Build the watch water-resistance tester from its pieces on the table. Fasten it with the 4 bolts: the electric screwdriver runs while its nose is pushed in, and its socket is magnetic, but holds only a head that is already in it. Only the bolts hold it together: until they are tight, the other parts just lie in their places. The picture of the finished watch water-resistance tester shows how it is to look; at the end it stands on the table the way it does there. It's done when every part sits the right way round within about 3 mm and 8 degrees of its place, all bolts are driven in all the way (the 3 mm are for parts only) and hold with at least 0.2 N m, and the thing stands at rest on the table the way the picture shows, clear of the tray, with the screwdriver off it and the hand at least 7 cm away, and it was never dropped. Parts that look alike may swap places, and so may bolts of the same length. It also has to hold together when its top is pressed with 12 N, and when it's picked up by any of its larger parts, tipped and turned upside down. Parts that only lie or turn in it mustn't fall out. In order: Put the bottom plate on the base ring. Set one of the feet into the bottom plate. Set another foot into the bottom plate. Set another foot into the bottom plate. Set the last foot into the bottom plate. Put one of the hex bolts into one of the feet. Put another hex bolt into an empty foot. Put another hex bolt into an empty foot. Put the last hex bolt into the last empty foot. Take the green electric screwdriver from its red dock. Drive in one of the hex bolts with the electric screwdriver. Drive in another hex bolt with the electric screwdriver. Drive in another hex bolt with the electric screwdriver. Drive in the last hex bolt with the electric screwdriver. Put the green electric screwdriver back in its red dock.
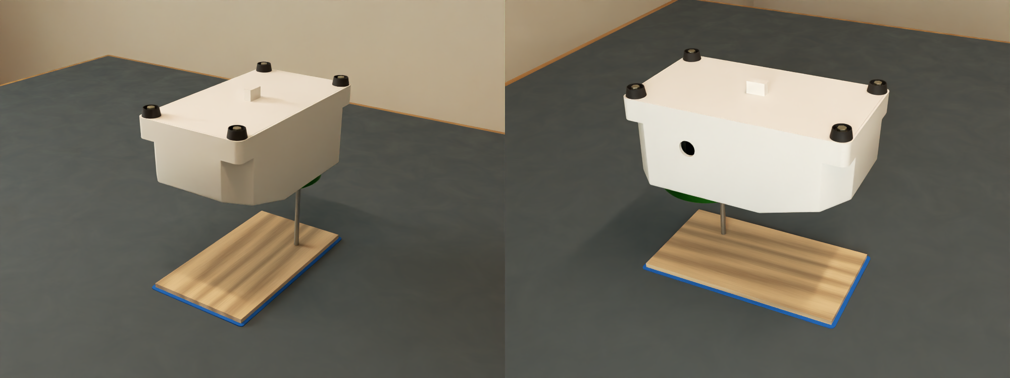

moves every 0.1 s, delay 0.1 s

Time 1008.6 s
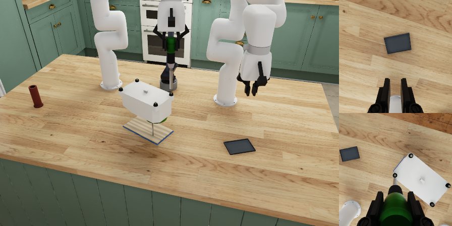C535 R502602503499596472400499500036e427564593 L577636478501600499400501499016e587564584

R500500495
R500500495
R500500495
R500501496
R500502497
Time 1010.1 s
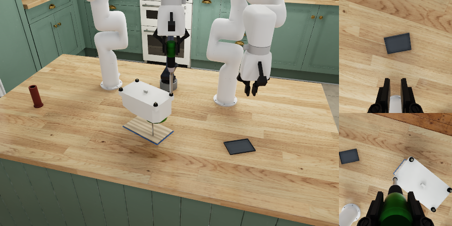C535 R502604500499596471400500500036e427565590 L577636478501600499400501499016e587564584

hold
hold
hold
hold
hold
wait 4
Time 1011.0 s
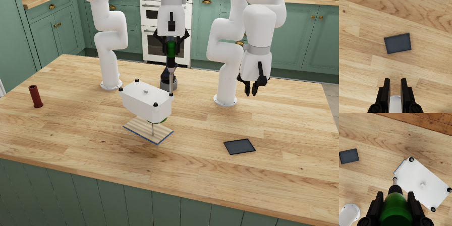C535 R502604500499596472400499500036e427565590 L577636478501600499400501499016e587564584

hold
hold
hold
hold
hold
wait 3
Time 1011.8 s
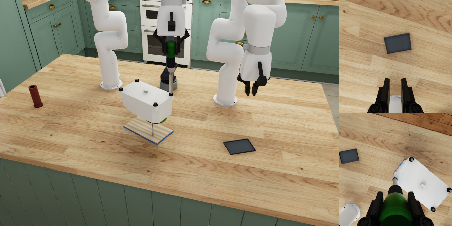C535 R502604500499596472400499500036e427565590 L577636478501600499400501499016e587564584

hold
hold
hold
hold
hold
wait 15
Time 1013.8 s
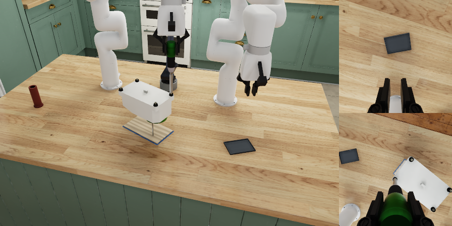C535 R502604500499596472400499500036e427565590 L577636478501600499400501499016e587564584

R500499501500499500500
R500500500500494500500
R500501500501488500500
R499502499501485500500
R499502499500484500500
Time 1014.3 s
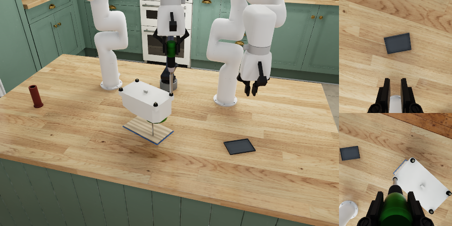C535 R502604500502596472400499491036e427565591 L577636478501600499400501499016e587564584

R500502500500483500500
R500501499500483500500
R500501499499484500500
R500501499499485500500
R500500499499485500500
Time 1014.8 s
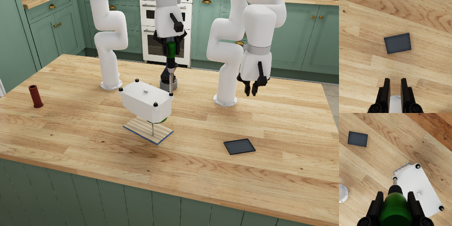C535 R502605500511596475408500461036e425564593 L577636478501600499400501499016e587564584

R500500499499484500500
R500501500499484500500
R500501500499484500500
R500500499499484500500
R501500499499484500500
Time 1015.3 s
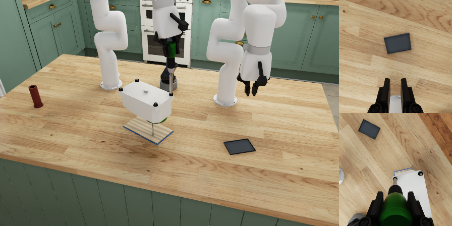C535 R502605500518596479424500435036e424563594 L577636478501600499400501499016e587564584

R501501499499484500500
R501500500499484500500
R500500500499484500500
R500500500499484500500
R501500500499485500500
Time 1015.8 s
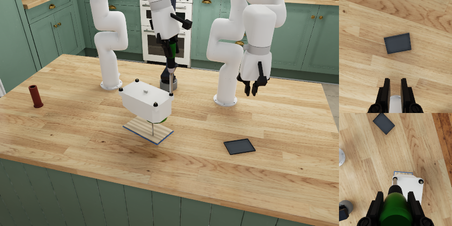C535 R503605500524596486447501415036e424564592 L577636478501600499400501499016e587564584

R501500499499485500500
R500500500499490500500
hold
R500500501
hold
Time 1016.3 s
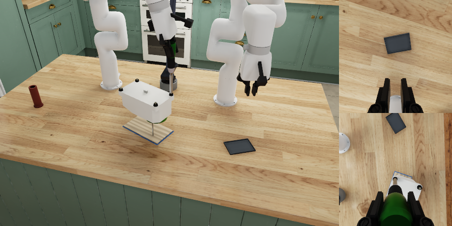C535 R503605500527596491466501406036e424564590 L577636478501600499400501499016e587564584

R500500501
R500500501
hold
hold
hold
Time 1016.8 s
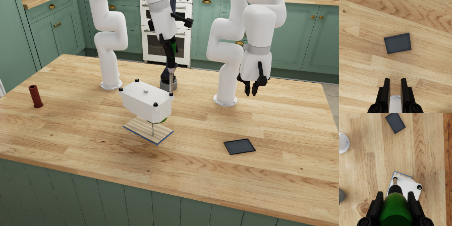C535 R503605501526596490466500406036e424564591 L577636478501600499400501499016e587564584

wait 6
R500501500
R500502500
R500504500
R500505500
R500505500
R500505500
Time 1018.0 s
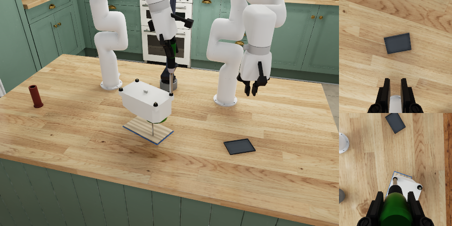C535 R503605501526596490466500406036e424564591 L577636478501600499400501499016e587564584

hold
R500505500
R500506500
hold
hold
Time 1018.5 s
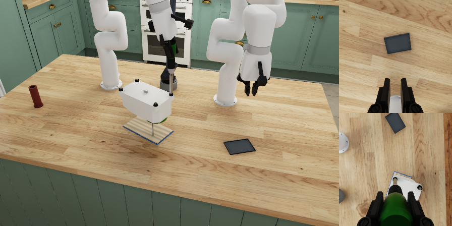C535 R503606501526596490466499406036e424564591 L577636478501600499400501499016e587564584

R500506500
hold
hold
R500506500
hold
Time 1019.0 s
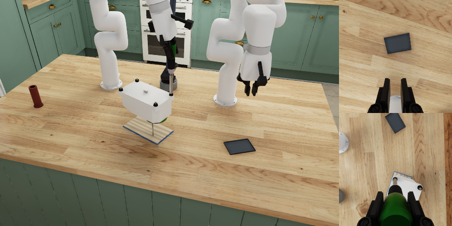C535 R503606501526596490466499406036e424564591 L577636478501600499400501499016e587564584

hold
R500506500
hold
R500506500
R500506500
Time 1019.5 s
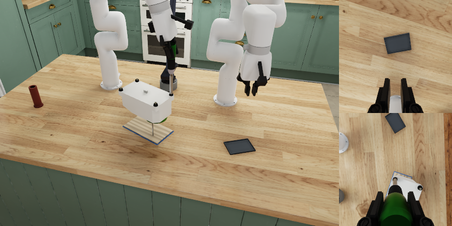C535 R503607501526596490466499406036e424564591 L577636478501600499400501499016e587564584

hold
R500506500
R499507500
hold
hold
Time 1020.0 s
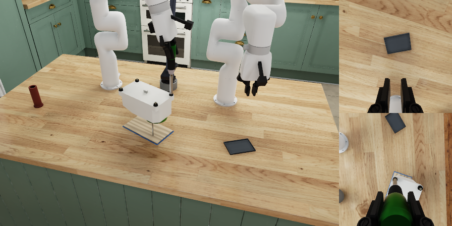C535 R503607501526596490466499406036e424564592 L577636478501600499400501499016e587564584

hold
hold
R500507500
hold
hold
